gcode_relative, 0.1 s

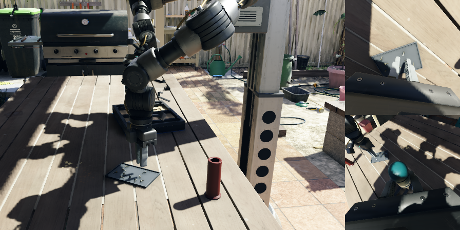R 491 154 218, 38 66 -64, 87 -50 1, 36. L 449 500 48, 1 -1 -100, -45 89 -1, 16. Base. Camera 453 1438 543, -10 -93 -34, -99 10 2

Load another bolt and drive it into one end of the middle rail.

T1 G91 G1 X0.0 Y0.0 Z0.0 A0.0 B0.0 C0.0 S0.4
T2 G91 G1 X-0.1 Y0.1 Z-0.7 A-0.2 B0.0 C0.1 S17.0
